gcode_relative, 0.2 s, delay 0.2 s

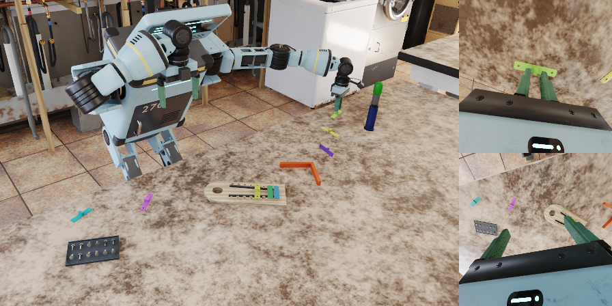R 417 -115 345, 0 -1 -100, 0 100 -1, 110. L 357 811 36, 0 0 -100, 27 -96 0, 20. Base. Camera 1482 -771 915, -66 54 -53, 62 79 3

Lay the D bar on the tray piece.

T2 G91 G1 X-0.1 Y0.0 Z-6.1
